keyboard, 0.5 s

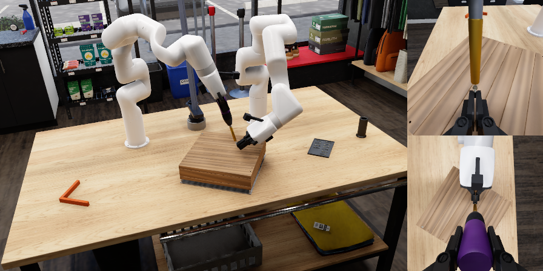R 36 609 1333, 35 93 6, 22 -1 -98, 36. L 115 803 1347, -83 54 -15, -17 0 98, 2. Camera 946, -3 49 87, 100 6 0

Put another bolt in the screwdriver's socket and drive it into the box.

R> x36 L> a3 r7 s1 x1
